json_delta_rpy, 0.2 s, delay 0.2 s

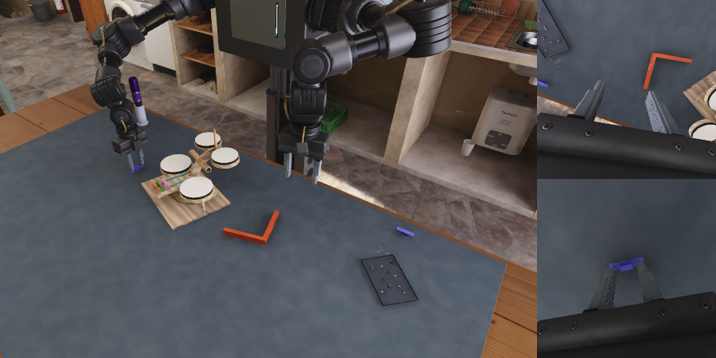R 503 -274 27, 0 0 -100, -100 1 0, 32. L 470 389 255, 0 0 -100, 23 -97 0, 60. Camera 1116 747 823, -64 -45 -62, -58 81 0

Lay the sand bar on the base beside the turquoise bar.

{"right": {"position": {"x": -0.5, "y": 0.4, "z": -1.1}}}
